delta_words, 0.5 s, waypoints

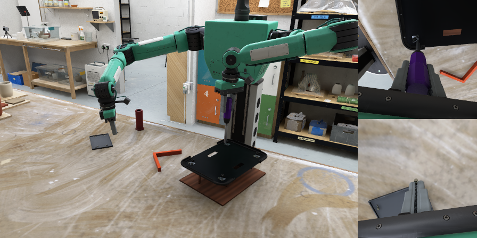R -299 576 1237, 15 99 1, 18 -1 -98, 2. L 200 407 1105, -2 100 4, -87 0 -49, 29. Base. Camera 650, 0 38 92, 100 -1 0

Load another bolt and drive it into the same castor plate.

R right 138 up 22 near 70 cw 19 tipright 26 open 2 L up 1 close 29 B500500500
